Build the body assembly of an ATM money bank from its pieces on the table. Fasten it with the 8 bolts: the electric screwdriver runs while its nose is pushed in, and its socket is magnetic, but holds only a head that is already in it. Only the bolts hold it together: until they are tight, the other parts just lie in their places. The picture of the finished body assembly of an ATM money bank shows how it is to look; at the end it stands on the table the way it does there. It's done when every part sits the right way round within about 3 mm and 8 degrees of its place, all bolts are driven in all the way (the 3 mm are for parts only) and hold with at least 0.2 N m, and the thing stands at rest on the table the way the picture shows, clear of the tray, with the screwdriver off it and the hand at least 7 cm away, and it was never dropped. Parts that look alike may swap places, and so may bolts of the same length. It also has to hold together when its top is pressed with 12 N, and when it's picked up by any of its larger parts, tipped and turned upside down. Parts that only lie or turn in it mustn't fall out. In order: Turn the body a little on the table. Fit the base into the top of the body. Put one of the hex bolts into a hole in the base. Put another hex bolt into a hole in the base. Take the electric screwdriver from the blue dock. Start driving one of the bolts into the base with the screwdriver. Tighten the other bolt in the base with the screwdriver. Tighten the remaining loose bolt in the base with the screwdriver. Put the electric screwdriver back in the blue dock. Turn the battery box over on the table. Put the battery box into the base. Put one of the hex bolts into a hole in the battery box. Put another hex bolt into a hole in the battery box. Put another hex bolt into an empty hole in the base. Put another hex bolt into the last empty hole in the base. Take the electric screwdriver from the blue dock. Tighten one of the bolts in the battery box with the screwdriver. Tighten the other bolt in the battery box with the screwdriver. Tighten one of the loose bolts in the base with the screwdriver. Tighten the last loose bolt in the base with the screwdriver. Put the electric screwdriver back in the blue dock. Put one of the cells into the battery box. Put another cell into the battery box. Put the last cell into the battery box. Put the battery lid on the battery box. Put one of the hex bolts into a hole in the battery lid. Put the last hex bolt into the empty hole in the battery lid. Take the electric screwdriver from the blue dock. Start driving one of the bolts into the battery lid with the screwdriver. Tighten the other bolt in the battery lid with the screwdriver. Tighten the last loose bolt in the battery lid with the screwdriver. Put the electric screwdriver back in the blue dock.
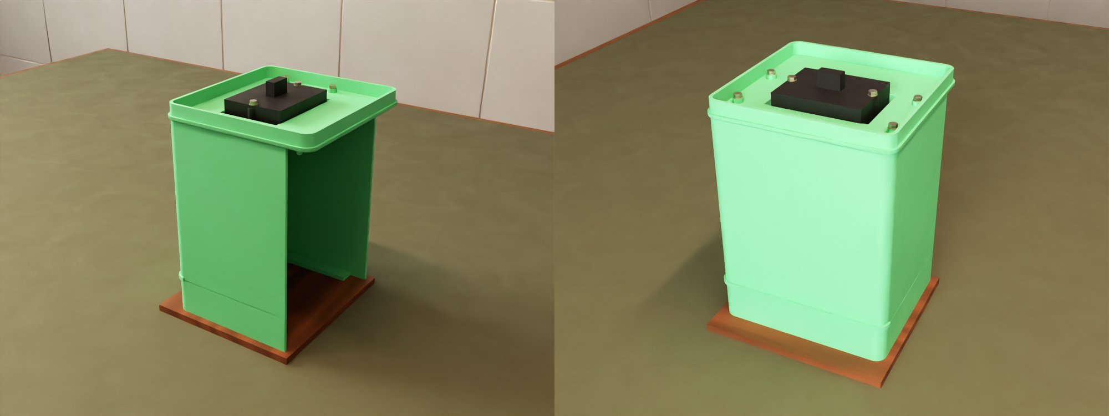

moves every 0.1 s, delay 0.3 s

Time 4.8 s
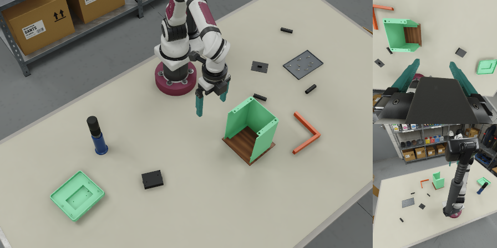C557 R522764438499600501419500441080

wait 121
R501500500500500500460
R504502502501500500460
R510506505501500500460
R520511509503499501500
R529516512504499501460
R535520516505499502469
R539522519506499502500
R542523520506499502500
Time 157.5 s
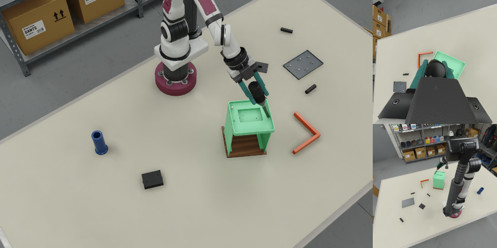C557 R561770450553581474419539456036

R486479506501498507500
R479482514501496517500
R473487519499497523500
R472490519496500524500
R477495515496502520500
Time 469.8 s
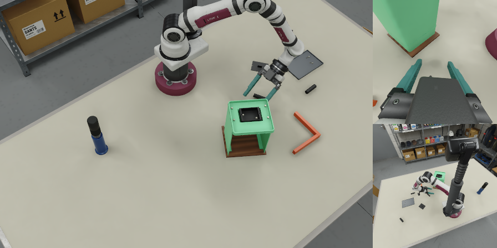C557 R568833495445573459433491574068

R512506512525492482500
R511509514524491481500
R511510513521492479500
R512510511515494478500
R511508508509497479500
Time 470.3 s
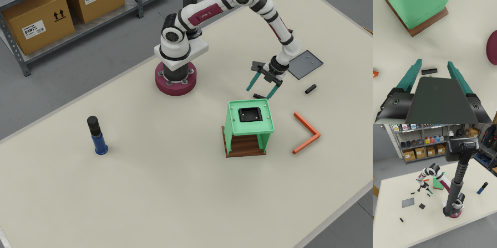C557 R573834501471595493419479554068

R508505505504499485500
R504503502501500491500
hold
hold
hold
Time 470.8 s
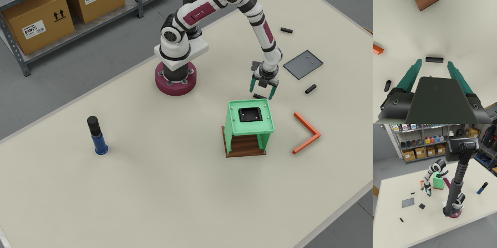C557 R578838506502599510411497545068

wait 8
R500502500
R500505501
R500508501
R499510500
R499510500
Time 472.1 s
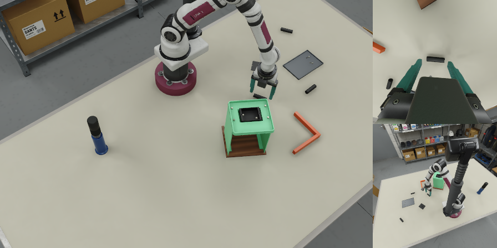C557 R578839506505599510411500545068

R500508501
R500505501
hold
hold
R500500500500500499460
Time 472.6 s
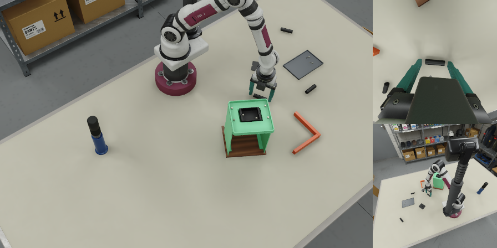C557 R578843506505599510411500545068

R500500500500500499460
R500500500500500500460
R500500500500500500460
R500500500500500500490
R500500500500500500490
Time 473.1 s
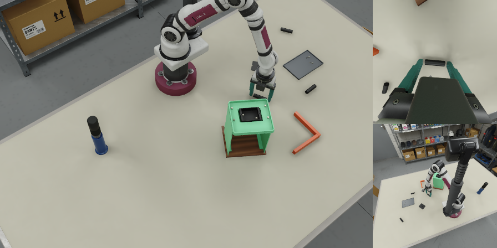C557 R578844506506599510411501545057

R500500500500500500490
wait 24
R500496500
R500490500
R498480497499499500500
R494469492499496499500
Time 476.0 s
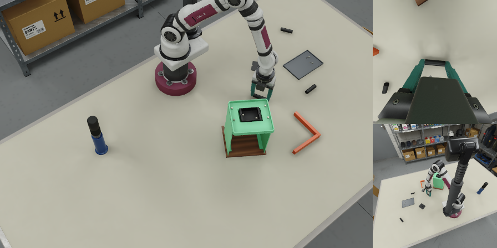C557 R578844506506599510411500545053

R490461486498493498500
R486457480497491497500
R484456477495489498500
R484455477494489498500
R484456477494490499500
